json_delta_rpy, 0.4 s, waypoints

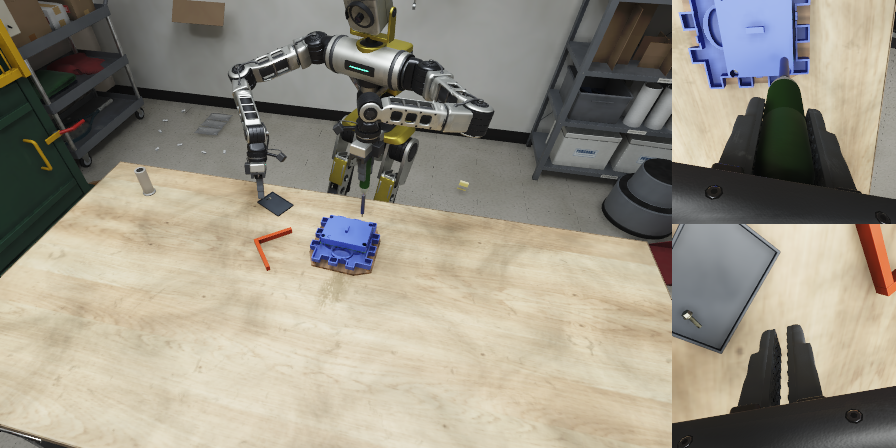R 523 -127 78, 31 24 -92, 68 63 39, 7. L 430 233 272, 0 0 -100, -100 -5 -1, 30. Base. Camera 1228 693 983, -58 -41 -71, -58 82 0

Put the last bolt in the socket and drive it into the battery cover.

{"right": {"position": {"x": -49.2, "y": -16.9, "z": -11.7}, "rotation": {"roll": -24.9, "pitch": 2.1, "yaw": 11.1}, "grip": 0.08}, "left": {"position": {"x": -10.9, "y": 24.8, "z": -23.5}, "rotation": {"roll": 0.4, "pitch": 0.3, "yaw": -3.8}, "grip": 0.00}, "base": {"forward": 0.1, "left": 0.0, "turn_left": 0.0}}
